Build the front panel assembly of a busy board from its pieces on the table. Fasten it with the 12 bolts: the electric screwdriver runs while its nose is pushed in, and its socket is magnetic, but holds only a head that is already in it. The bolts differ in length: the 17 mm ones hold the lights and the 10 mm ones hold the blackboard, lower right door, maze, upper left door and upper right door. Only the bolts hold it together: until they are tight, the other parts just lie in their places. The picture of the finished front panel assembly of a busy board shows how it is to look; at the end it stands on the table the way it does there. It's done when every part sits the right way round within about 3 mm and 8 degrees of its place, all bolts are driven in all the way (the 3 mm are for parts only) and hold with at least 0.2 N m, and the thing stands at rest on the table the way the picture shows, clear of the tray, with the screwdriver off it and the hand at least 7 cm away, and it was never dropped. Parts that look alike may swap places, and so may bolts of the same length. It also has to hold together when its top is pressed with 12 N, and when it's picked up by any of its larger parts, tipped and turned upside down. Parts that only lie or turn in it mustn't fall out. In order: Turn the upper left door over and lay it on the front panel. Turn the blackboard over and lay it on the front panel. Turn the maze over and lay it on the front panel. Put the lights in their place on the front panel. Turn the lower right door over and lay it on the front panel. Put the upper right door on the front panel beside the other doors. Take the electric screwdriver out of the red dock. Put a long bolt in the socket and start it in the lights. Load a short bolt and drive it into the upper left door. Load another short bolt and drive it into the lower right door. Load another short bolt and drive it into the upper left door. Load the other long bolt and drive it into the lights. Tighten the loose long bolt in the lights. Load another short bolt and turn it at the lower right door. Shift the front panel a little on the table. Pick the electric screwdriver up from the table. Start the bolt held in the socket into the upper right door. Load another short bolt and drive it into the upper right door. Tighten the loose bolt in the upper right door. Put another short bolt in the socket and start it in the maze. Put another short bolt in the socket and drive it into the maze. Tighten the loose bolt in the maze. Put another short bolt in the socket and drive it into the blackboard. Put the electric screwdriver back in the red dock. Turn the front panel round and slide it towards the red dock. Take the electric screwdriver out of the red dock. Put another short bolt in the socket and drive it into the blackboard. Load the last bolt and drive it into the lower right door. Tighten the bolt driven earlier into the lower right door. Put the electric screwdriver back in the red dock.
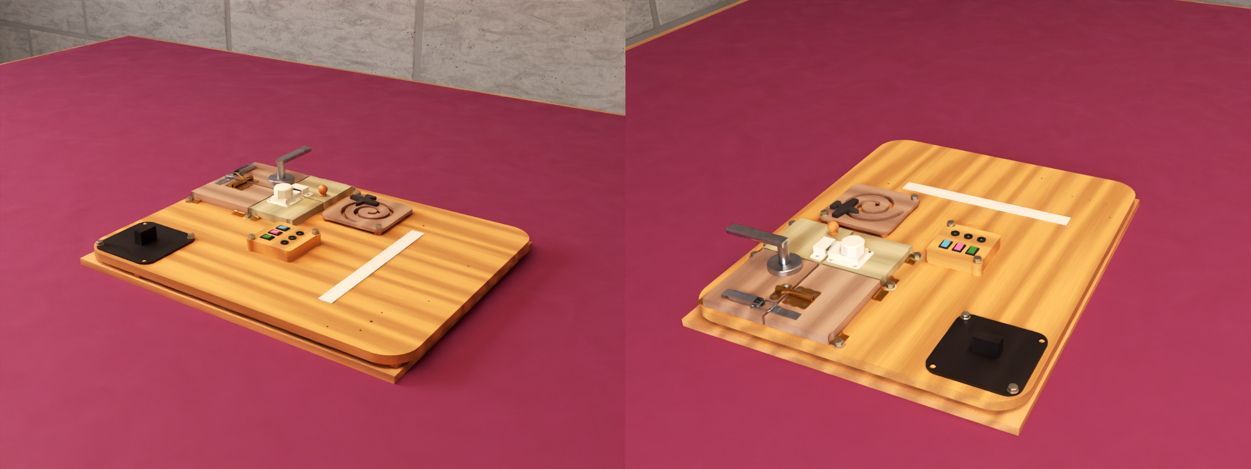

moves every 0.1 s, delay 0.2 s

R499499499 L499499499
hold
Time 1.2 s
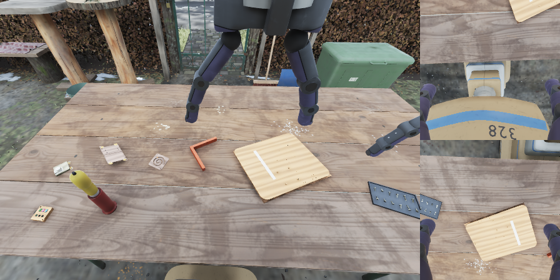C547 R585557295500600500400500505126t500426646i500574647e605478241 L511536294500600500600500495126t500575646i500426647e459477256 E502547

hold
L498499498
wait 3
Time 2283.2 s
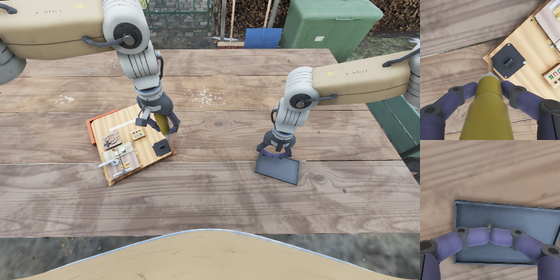C557 R554643322507600497596493473000t500492629i500506629e586539302 L463612332500600499402500519022t500519645i500480646e419529305 E500557

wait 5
Ri500494497
hold
hold
hold
hold
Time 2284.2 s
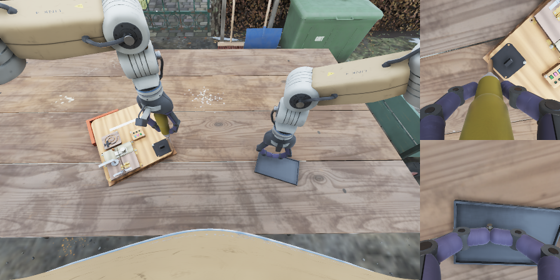C557 R554643322507600497596493473000t500493629i500506630e586539302 L463612332500600499402500519022t500519645i500480646e419529305 E500557

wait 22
Ri500494497
hold
hold
hold
hold
hold
hold
hold
hold
hold
hold
hold
hold
hold
hold
hold
R500498499
R500493499 L500496498
R500487499501502500500 L500493498e501493499
R499483498501509500500e502491500 L500485498e501484498
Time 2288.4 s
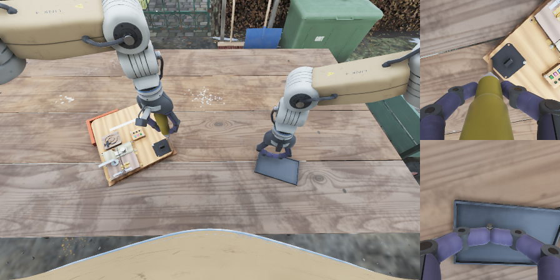C557 R554643322507600497596493473000t500493629i500506630e586539302 L463612332500600499402500519022t500519645i500480646e419529305 E500557

R498481498501517500500 L499478497e502479498
R497484499501527500500 L500474498e502476497
R496492498501535500500 L500478497e502479496
R496495498502540501500 L500484496500500500500
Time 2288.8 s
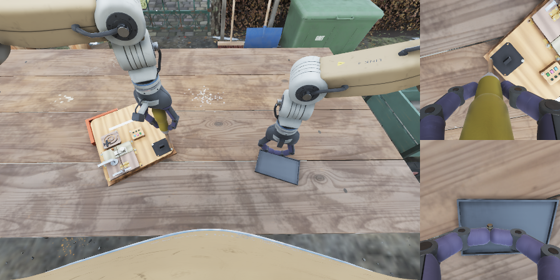C557 R553636322506600498592494461000t500493629i500506630e587535302 L463606331500600500402500519022t500519646i500480646e419524304 E500557

R495495499502543501500 L501489495e502489497
R495497499502544500500 L501493494
R495497498501544500500 L501494494e503492498
R495497498501543501500t500505496 L501495494
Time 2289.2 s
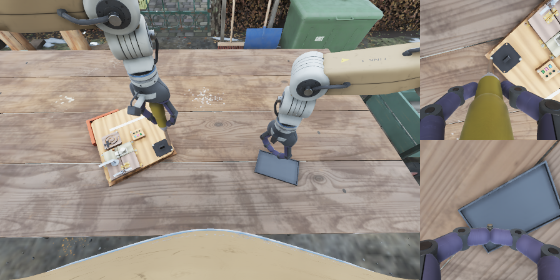C557 R552634322504600497556496417000t500493629i500506630e589537302 L463600330500600500402500519022t500519646i500480646e419517303 E500557

R496497499501544501500e500501500 L501495493e502492498
R496497498501543500500 L501495493
R495496498501543500500 L501494494e502493498
R495497498500543501500e499500500 L501495494
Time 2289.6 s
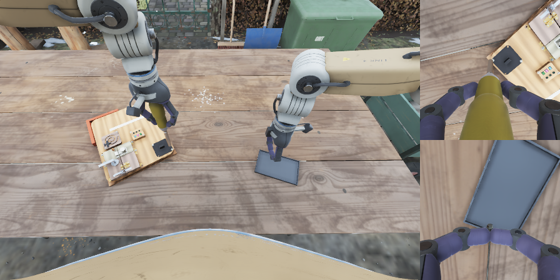C557 R549633322502600497494497400000t500493629i500506630e590539301 L464598328500600500402500519022t500519646i500480646e419513302 E500557

R495497499500544501500 L501495494e502493498
R495497499500543501500e500502500 L501495494
R496497498499543501500e500500500 L500495494e502493497
R495496498499543501500e498498501 L501494494
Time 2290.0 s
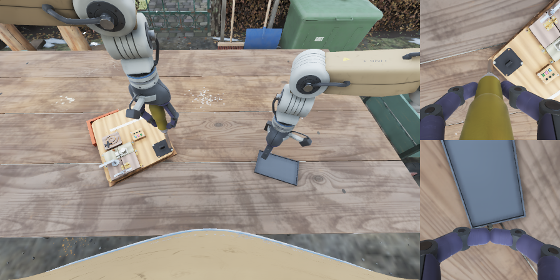C557 R548633323500600498441498419000t500493629i500506630e590540301 L464598326500600500402500519022t500519646i500480646e419511301 E500557

R495497498498544500500 L501494494e503493497
R495497498498544501500i500495498 L501494494
R496497498498543501500e500499500 L501495494
R496496498498543500500 L501494495
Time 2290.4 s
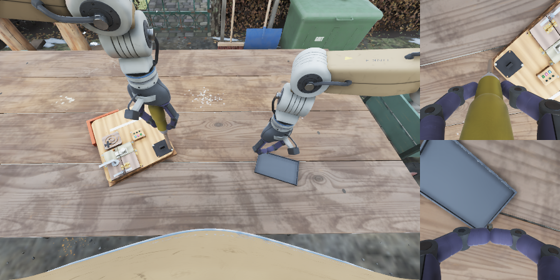C557 R546632322497600497404497472000t500493629i500506630e590541301 L465596325500600500402500519022t500519646i500480646e420507300 E500557

R495497499498543500500 L501495494
R495498498497543501500e499501501 L501496493
R495497499497544501500 L501495494
R494496498497542501500e499501500 L501494494
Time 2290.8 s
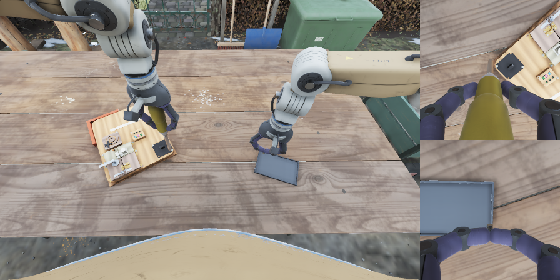C557 R544632322495600497410497543000t500493629i500506630e591542301 L465595322500600500402500519022t500519646i500480646e420506299 E500557

R493496497496539501500 L501494494
R491496497496532503500 L501495494
R488497495497525506500 L501496494
R485497494497517508500 L501495494
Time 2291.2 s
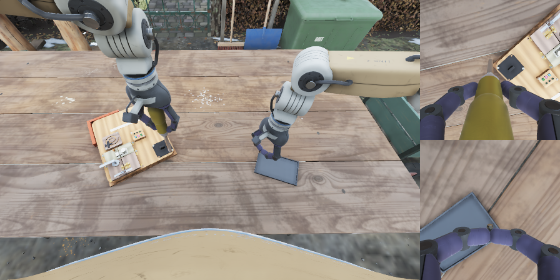C557 R542631322492600496446499584000t500493629i500506630e591542301 L466594321500600500402500519022t500519646i500480646e419505299 E500557

R482497492497510510500 L501495493
R480497492498507511500 L501494494
R480497491498507511500 L501494494
R480496491498507512500 L501495494
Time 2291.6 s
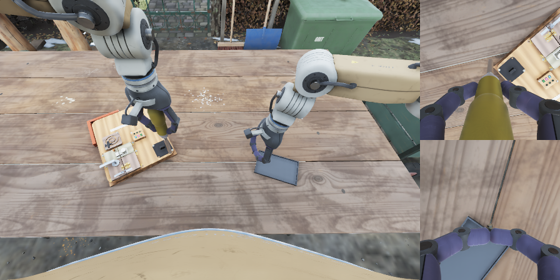C557 R535631320479598495478500598000t500493629i500506630e594546299 L466593318500600500402500519022t500519646i500480646e419505299 E500557

R481496492498506512500 L501495494
R482497492498505511500 L501495494
R482497492499505511500 L500495494
R482497492500505512500 L500495494
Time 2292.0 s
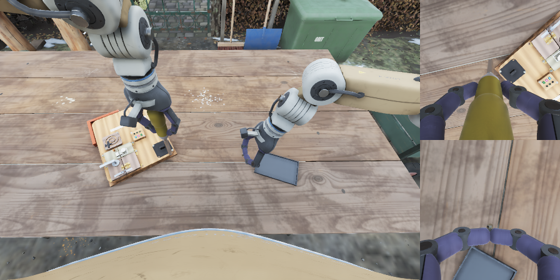C557 R527630317465594495487500599000t500493629i500506630e598551296 L467591316500600500402500519022t500519646i500480646e419504298 E500557

R483498492500506512500 L501494494
R483498492499505512500 L501494494e502497496
R483498493499505511500 L501495494
R483497493500505511500 L500495494e502493495
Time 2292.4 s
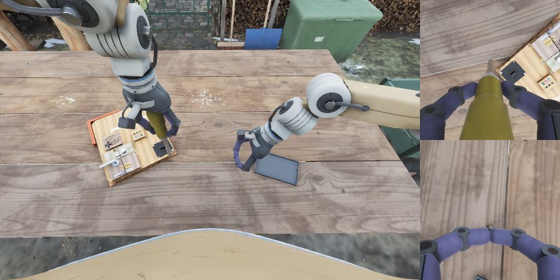C557 R519629314450586497495500600000t500493629i500506630e602557292 L467590314500600500402500519022t500519646i500480646e419503298 E500557

R484496494501504512500 L500494495
R485497493501504512500 L501495494
R485498493501504512500 L501495494
R485498493501504511500 L501495494
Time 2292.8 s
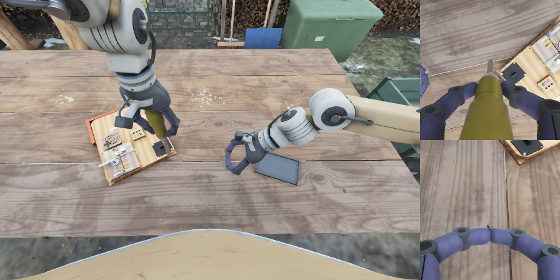C557 R510627311434576501503500600000t500493629i500506630e605563288 L468587312500600500402500519022t500519646i500480646e419499296 E500557

R485498494501504511500 L501495494
R485498493501503512500 L501495494
R485498493501503512500 L500495494
R486499494501503512500e500514489 L500495494
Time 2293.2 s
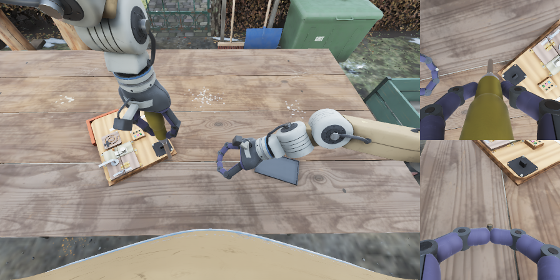C557 R503626309423564507508500600000t500493629i500506630e607570283 L469586310500600500402500519022t500519646i500480646e419498295 E500557

R488499495502503511500 L501495494
R489498495502503511500 L501495494
R488498494502503512500 L501495494500501500500
R488499494502502512500 L500494494
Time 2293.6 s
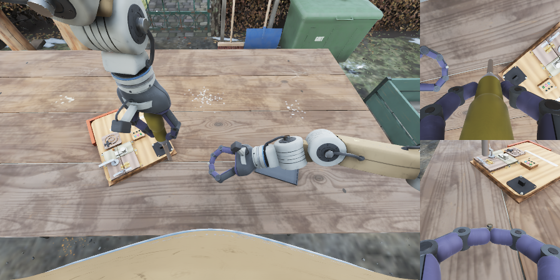C557 R497626307414550511513500599000t500493629i500506630e607576278 L469584308500600500402500519022t500519646i500480646e419497295 E500557

R488499495502502511500 L501495494
R489498495502502511500 L504496496e505496498
R491499495502502511500 L508497496
R493499496502501511500 L512498497
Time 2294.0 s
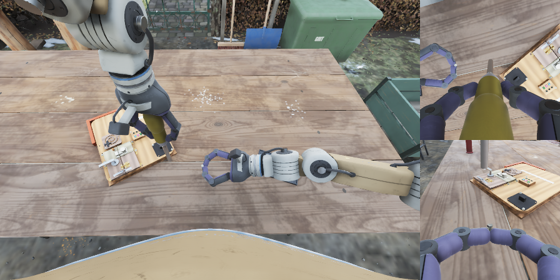C557 R492625305407534515516500599000t500493629i500506630e606583273 L470583306500600500402500520022t500519646i500480646e419496294 E500557

R493499497502501511500 L516499498
R493500497502501511500 L519501499
R494499496502501510500 L519502499
R495499496501501509500 L517503499
